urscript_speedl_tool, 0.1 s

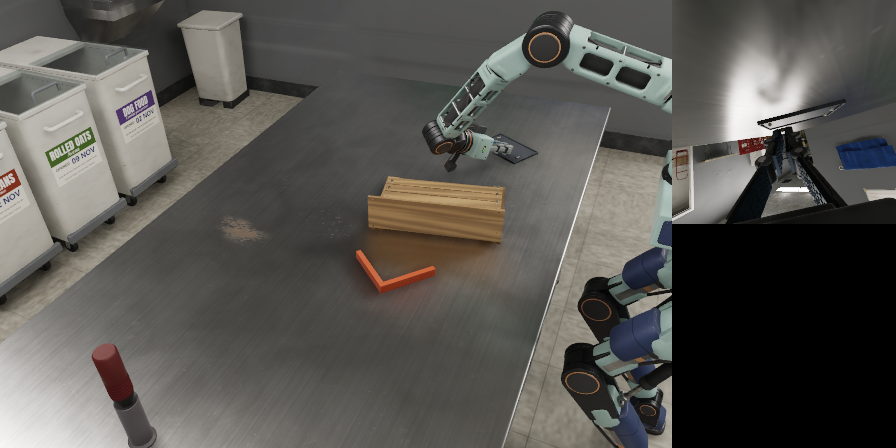R 418 820 1427, 74 44 51, -57 0 82, 6. Base. Camera 859, -4 59 80, 100 6 0

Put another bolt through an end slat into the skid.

speedl(in_tool([0.088, -0.018, -0.208, -0.03, 0.66, 0.00]), a=5)
rq_move(255)
set_base([0.000, 0.000, 0.00])
